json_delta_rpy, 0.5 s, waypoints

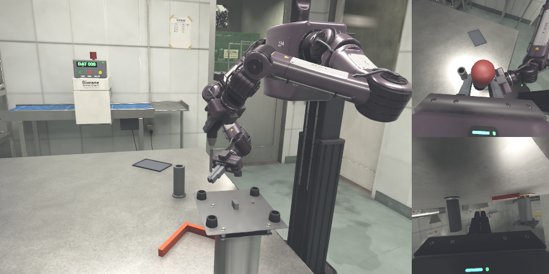R 416 135 63, 73 58 -35, -61 79 4, 2. L 427 147 247, 23 -64 -73, -94 -34 0, 33. Base. Camera 687 989 447, -27 -93 -25, -96 27 3

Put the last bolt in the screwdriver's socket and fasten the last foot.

{"right": {"position": {"x": 3.3, "y": 7.8, "z": 7.1}, "rotation": {"roll": -1.7, "pitch": -2.0, "yaw": 0.5}, "grip": 0.00}, "left": {"position": {"x": 0.1, "y": 0.3, "z": 0.3}, "grip": 0.00}, "base": {"forward": -0.1, "left": -0.1, "turn_left": 0.0}}
